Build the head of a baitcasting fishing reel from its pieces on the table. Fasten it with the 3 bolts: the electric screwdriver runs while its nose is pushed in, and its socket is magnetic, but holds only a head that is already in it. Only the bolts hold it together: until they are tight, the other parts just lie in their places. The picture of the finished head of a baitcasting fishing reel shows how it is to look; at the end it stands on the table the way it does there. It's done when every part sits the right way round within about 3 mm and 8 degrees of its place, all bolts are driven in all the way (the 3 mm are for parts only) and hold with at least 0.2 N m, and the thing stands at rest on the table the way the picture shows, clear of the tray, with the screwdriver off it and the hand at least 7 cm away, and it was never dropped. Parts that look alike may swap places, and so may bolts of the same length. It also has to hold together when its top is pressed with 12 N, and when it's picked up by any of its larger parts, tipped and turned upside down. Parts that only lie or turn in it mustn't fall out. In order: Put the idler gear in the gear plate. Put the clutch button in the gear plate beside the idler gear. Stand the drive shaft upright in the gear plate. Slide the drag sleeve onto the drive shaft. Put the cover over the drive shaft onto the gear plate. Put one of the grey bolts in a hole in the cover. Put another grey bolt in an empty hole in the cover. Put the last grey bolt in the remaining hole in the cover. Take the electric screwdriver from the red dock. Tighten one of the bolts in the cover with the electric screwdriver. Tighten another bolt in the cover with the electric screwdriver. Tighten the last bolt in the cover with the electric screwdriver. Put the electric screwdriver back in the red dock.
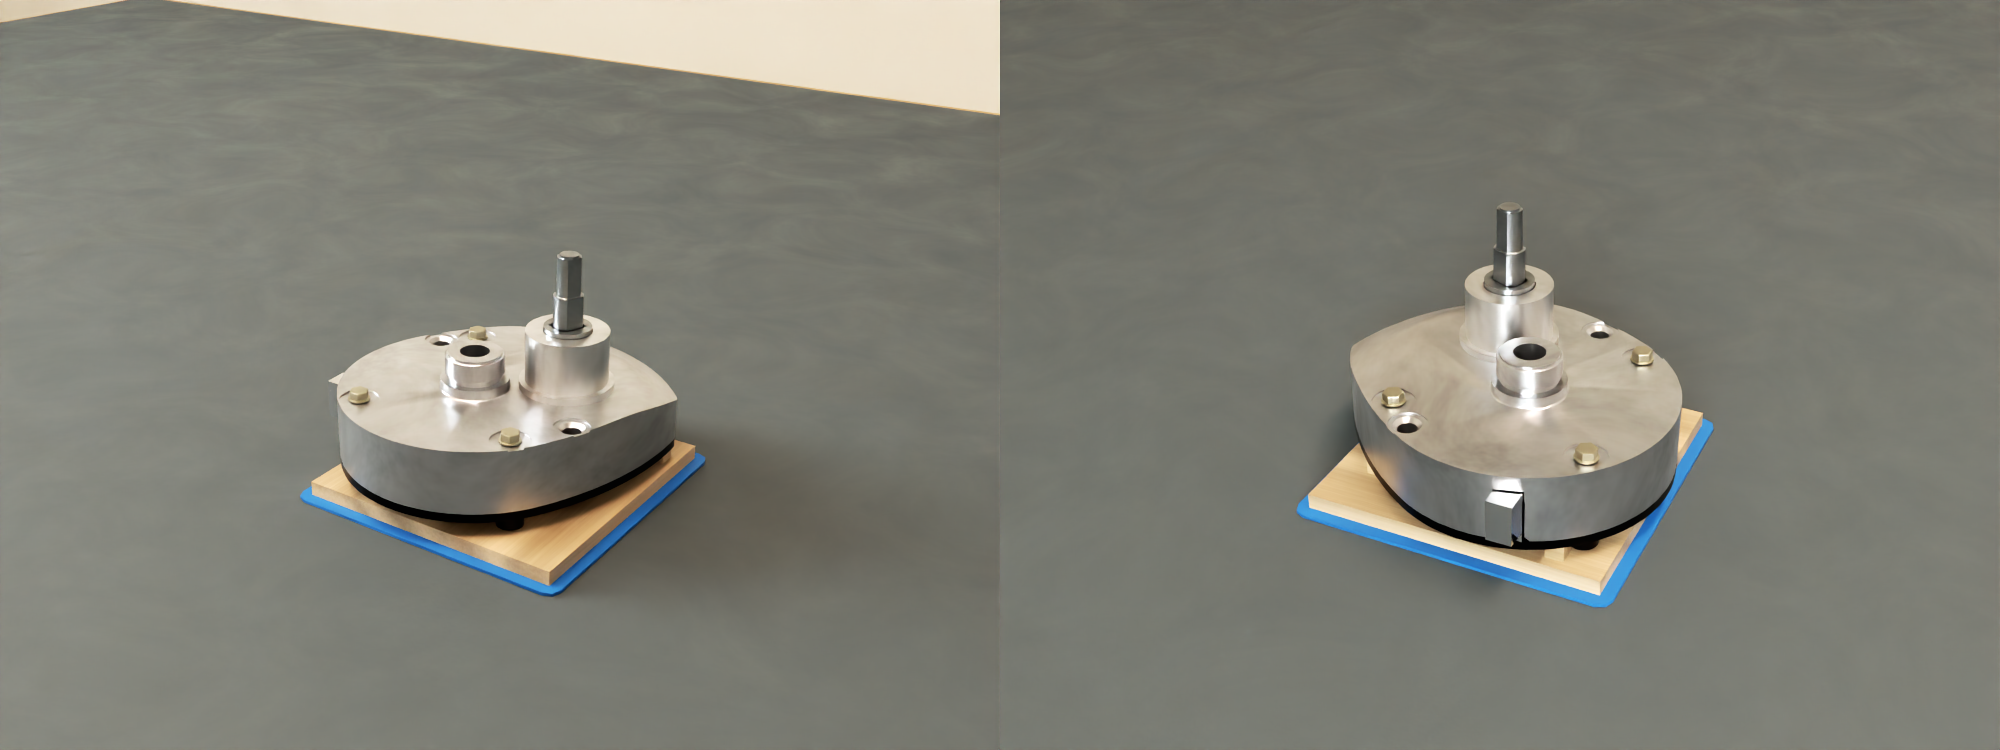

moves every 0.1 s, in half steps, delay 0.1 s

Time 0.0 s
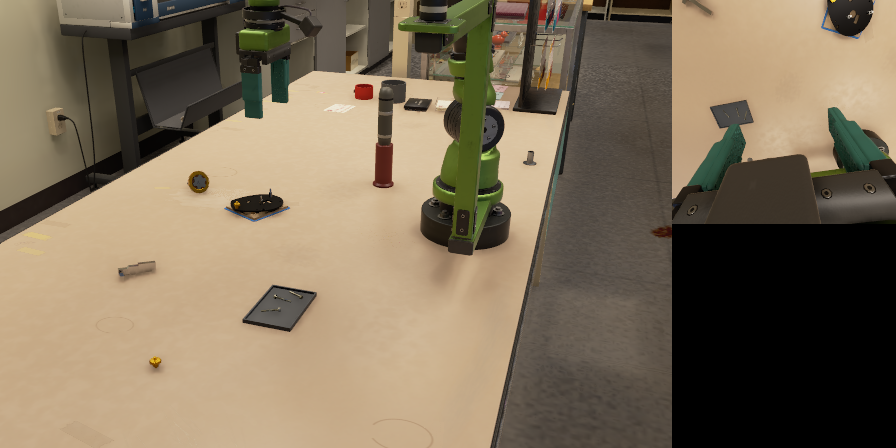C524 R471574539500600500534500594094e546511559

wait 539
R499502498
R495508489498496501500
R492514477498492501491
R488524463498490504500
R480534448497486507481
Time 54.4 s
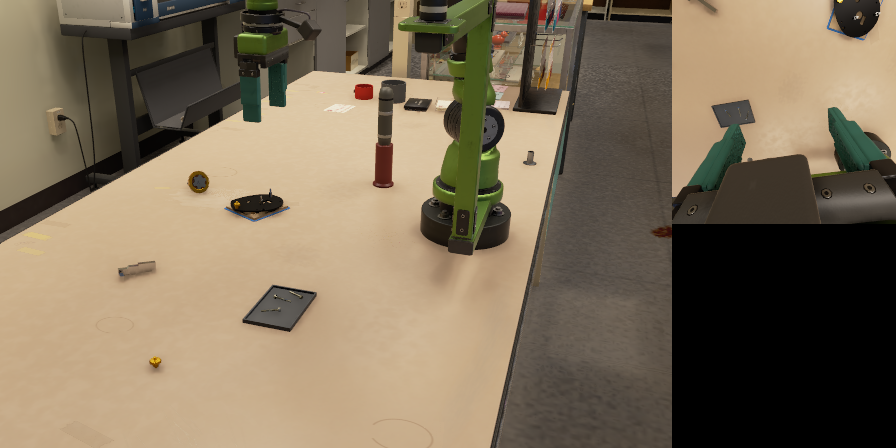C524 R470576537499600500531501595094e545511558

R475544433495480508500
R471550423495476508479
R470552422495476508500
R471552419495476510490
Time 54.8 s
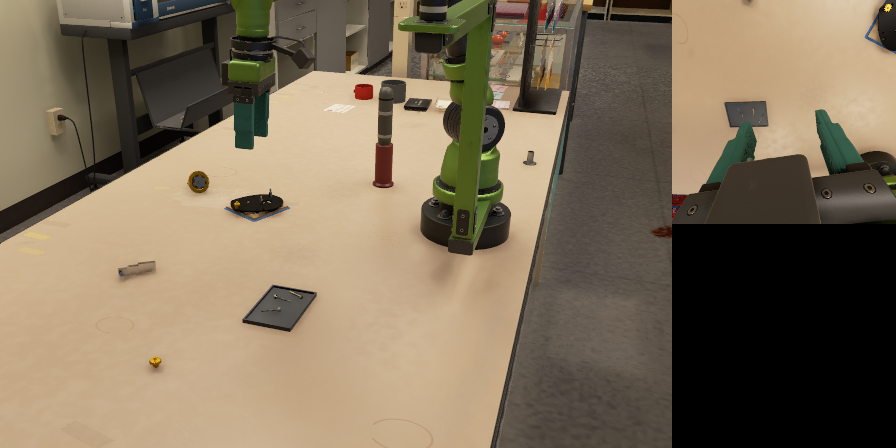C524 R465585523494600497517504598065e538513554

R470554417495476510500
R470554417495476510490
R469552420496476512500
R466552419496476512489
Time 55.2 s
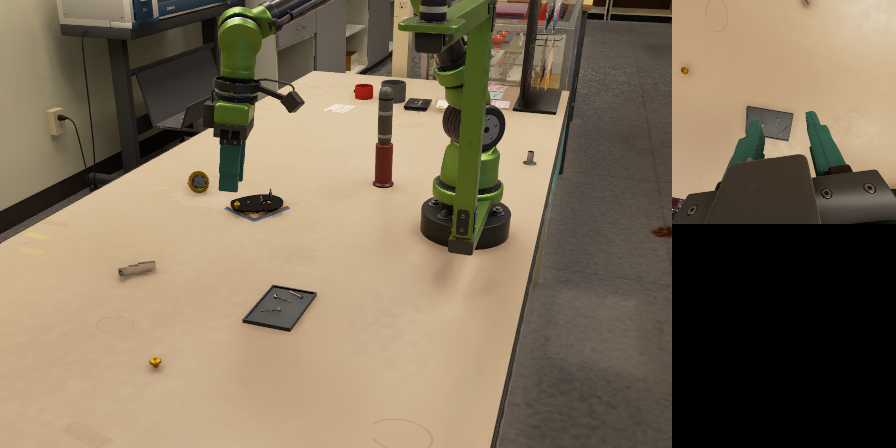C524 R458597505489599492498508600045e528518548

R466552419498476511500
R469552420498476511500
R470552417496476512500
R470552417497476514500
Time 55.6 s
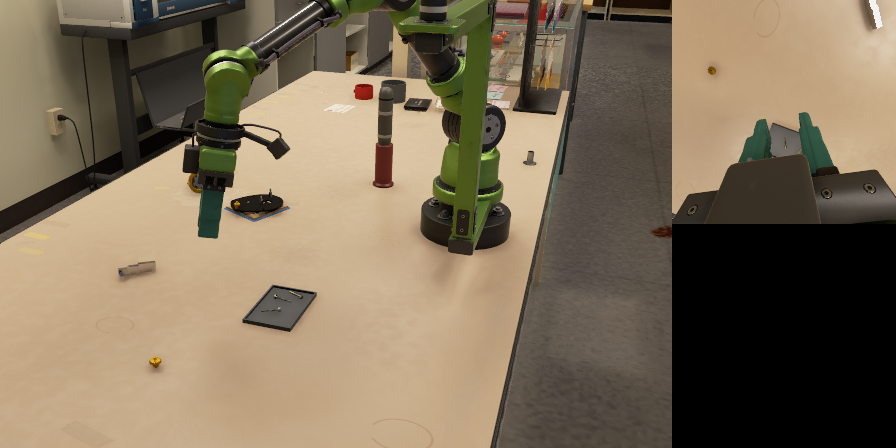C524 R451609487483598488479509597034e519526539

R468552418499476513500
R467552417499476513500
R468552418499478513500
R470550424499478513500
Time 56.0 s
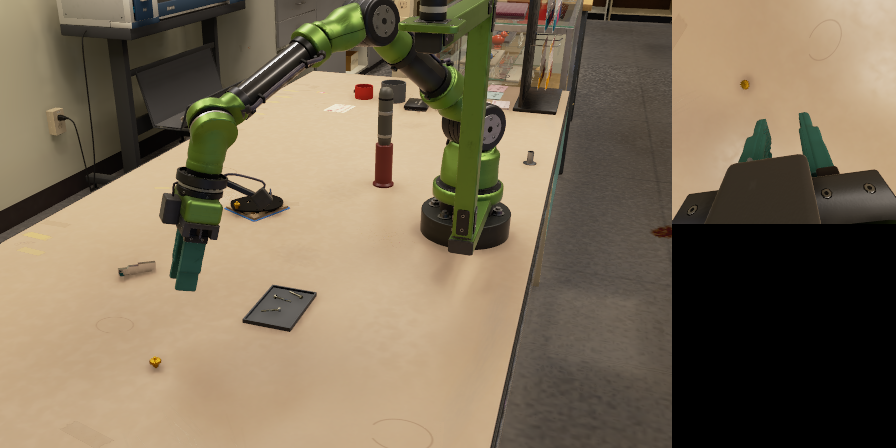C524 R444621468477596483461507592034e511539528

R473542434500480512500
R478532448499484510500
R483522463500490507500
R489514479501494504500e490528492
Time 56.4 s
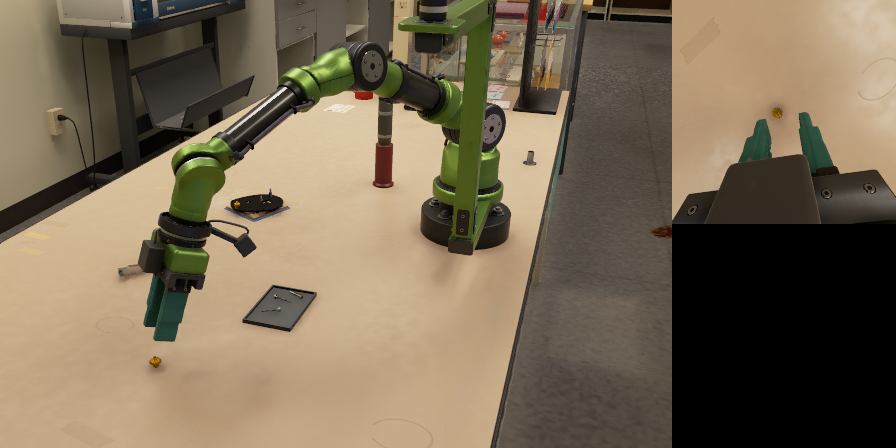C524 R439630454472594479448504585034e507554519

R496506491
hold
hold
hold
hold
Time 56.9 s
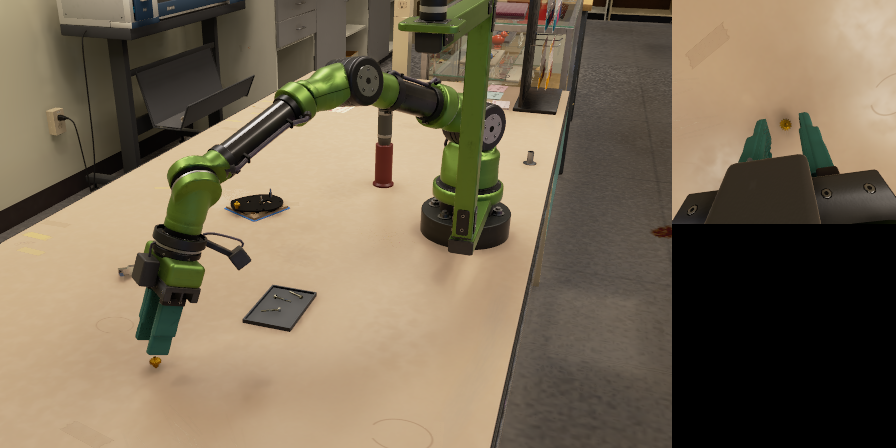C524 R437632451471593479445502584034e505558518

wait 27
R500502500
R499502498
R497504499
R497508499
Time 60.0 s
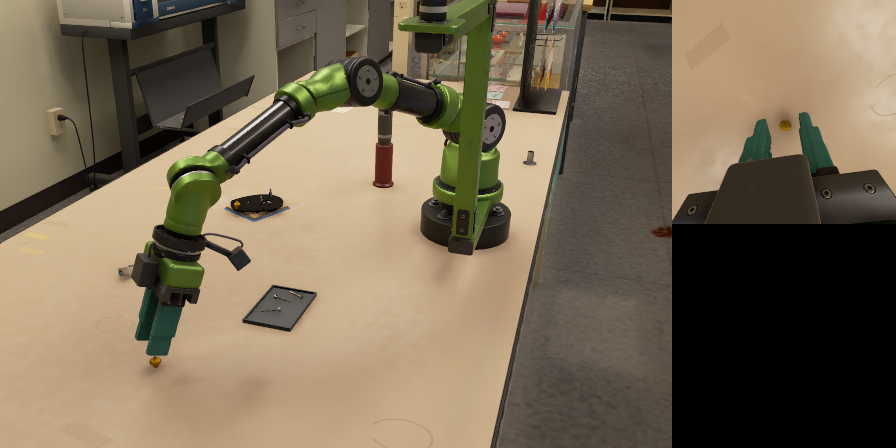C524 R437632451471593479446502584034e505558518

R498510501500500500494
R498510501
R498512501
R497512499500500500504
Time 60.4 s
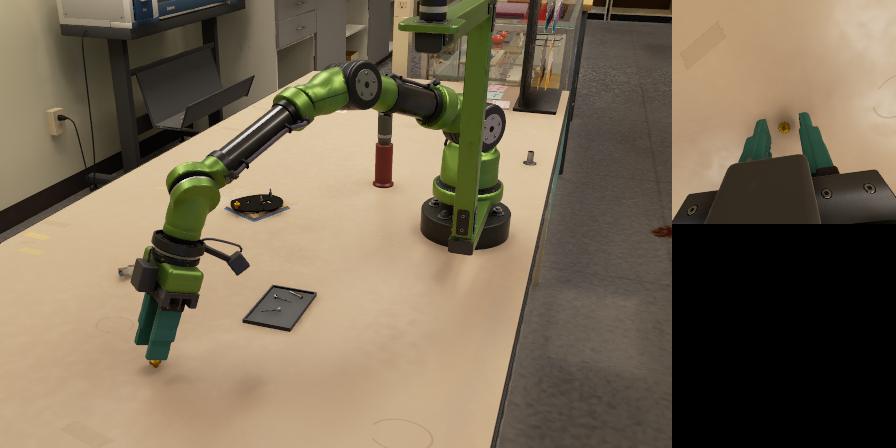C524 R437634451471593479445502584034e505559518

R497512499
R497512499
R497514499
R499510498
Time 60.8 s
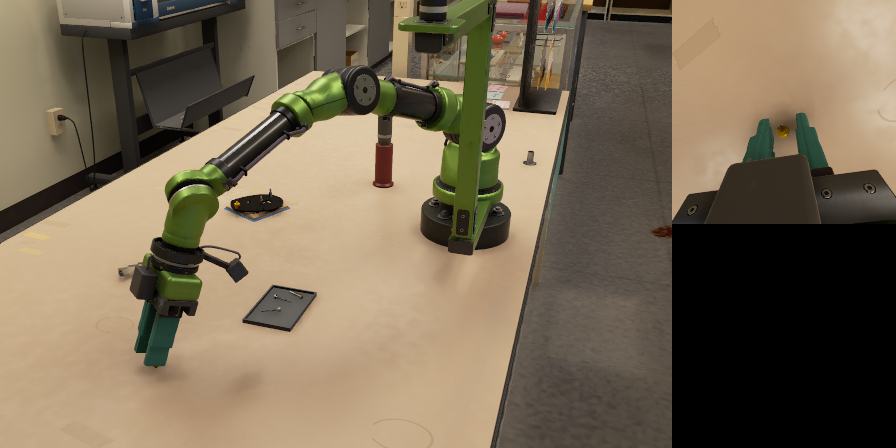C524 R436637451471593479445502584028e504561517

R499506498
hold
hold
hold
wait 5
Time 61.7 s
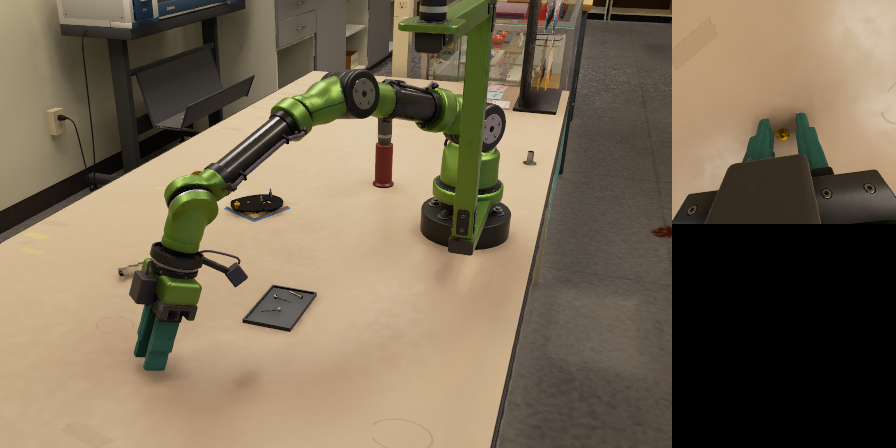C524 R436638451471593479445502584028e504562517

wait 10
R500500500500500500492
hold
hold
hold
R500500500500500500492
hold
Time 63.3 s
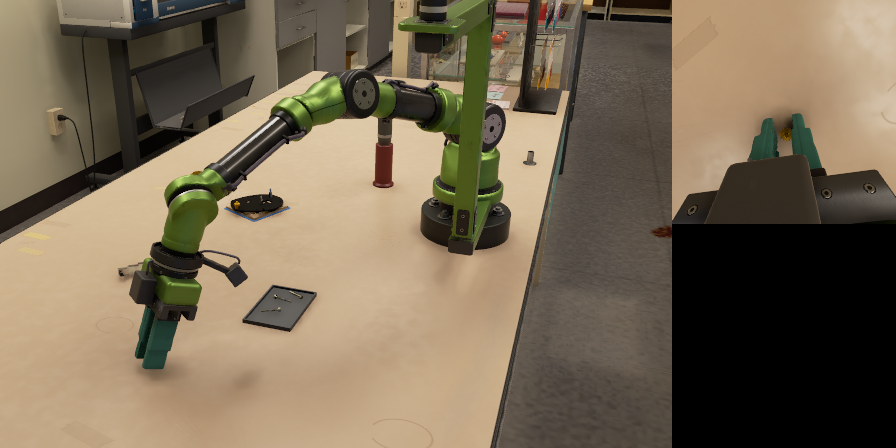C524 R436638451471593479445502584020e504562517

R500500500500500500494
hold
R500498500500500500494
R500494500
R500486500
R500476500
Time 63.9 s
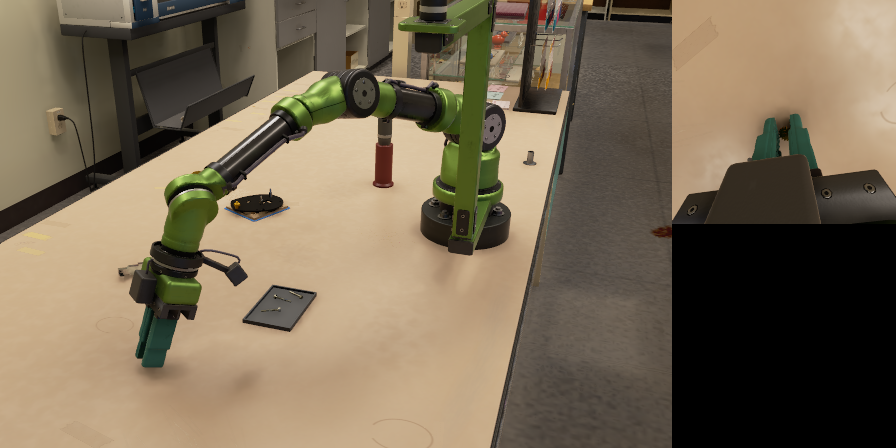C524 R436638451471593479445502584015e504562517

R500470500
R501472502
R500480500
R500490500
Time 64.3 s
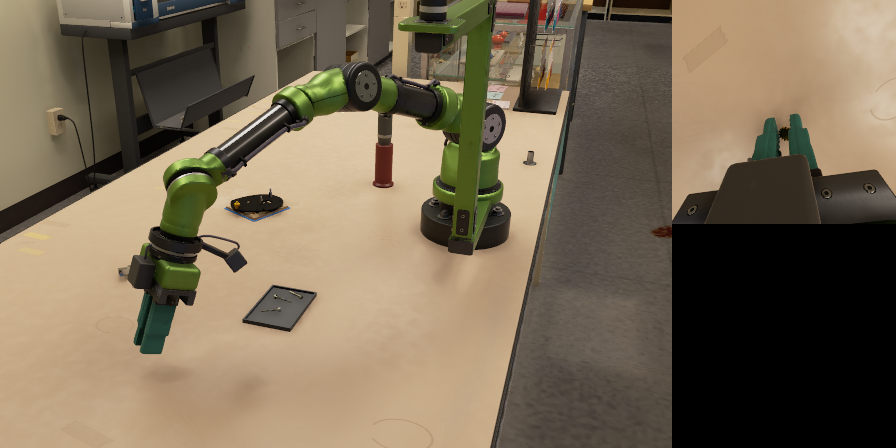C524 R436632451471593479445502584015e505559517

hold
hold
hold
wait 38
R501500502
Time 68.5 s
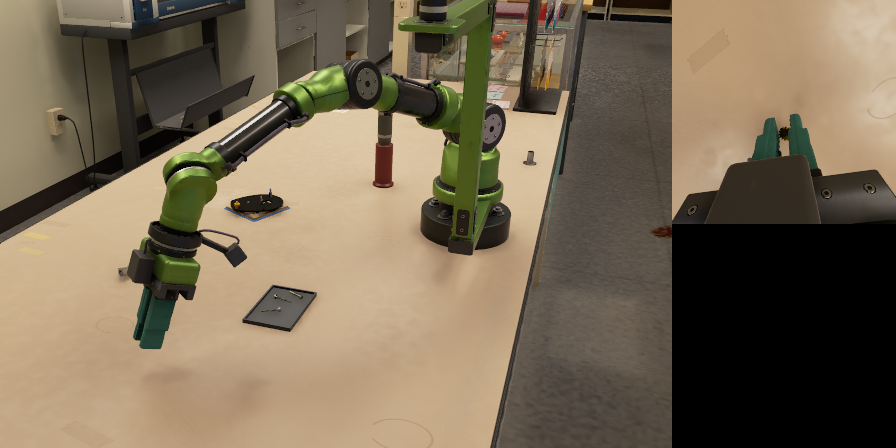C524 R436631451471593479445502584015e505559518

R503496508500498500500
R505490518500494500500
R507486533501490497500
R512484547501486497500
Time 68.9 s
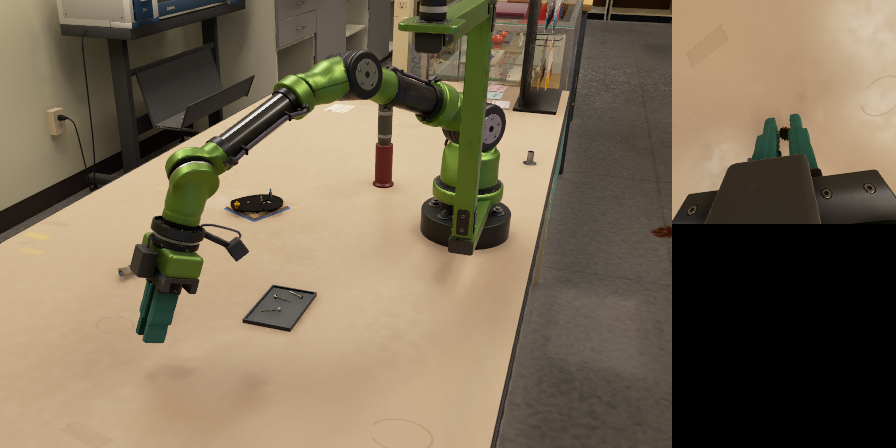C524 R437629454472593478443502582015e505556519

R519482562501482497500
R523482576502478496500
R524486585502474496500
R525492586502474496500
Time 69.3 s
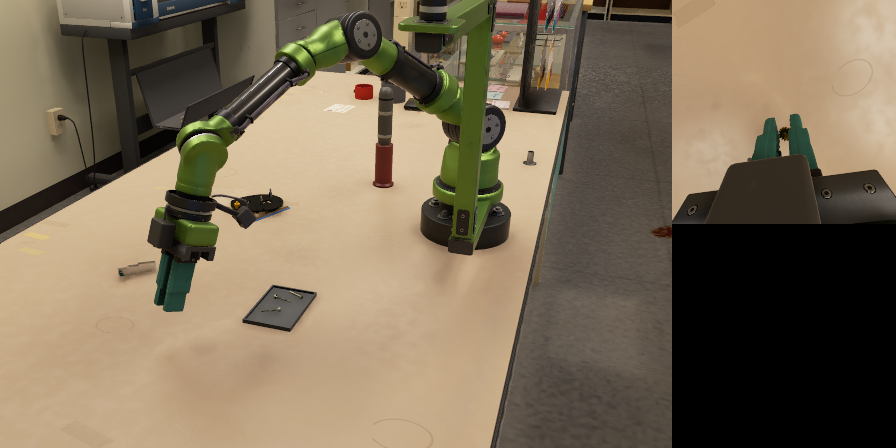C524 R441626468477594475431503573015e505543532

R525500586501474494500
R525508586501474494500
R523520583499474496500
R522528577501476497500
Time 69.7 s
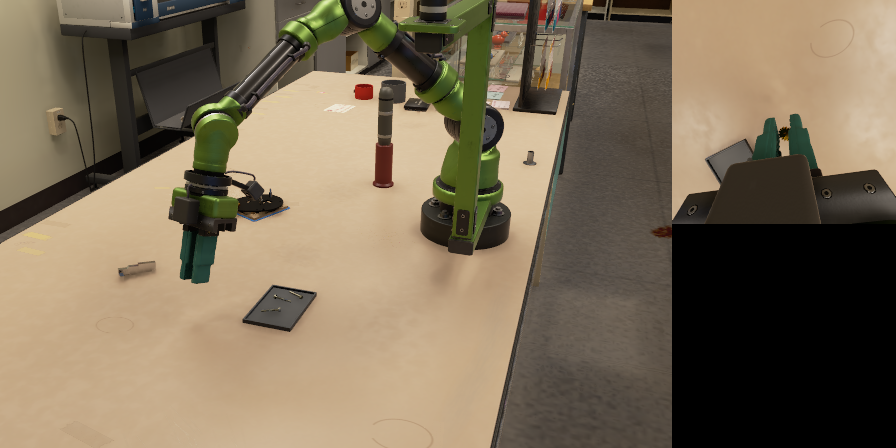C524 R447626487485595472418505557015e506535548

R519532562501482497500
R515534545499486498500
R510534529499492498500
R505528518500496500500
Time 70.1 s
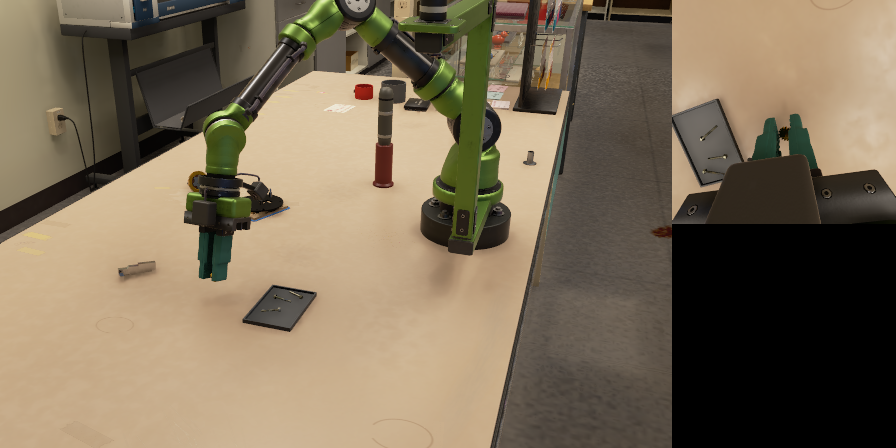C524 R450634500491595469411506546015e504534559

R503520508
R499512503
R500506500
hold
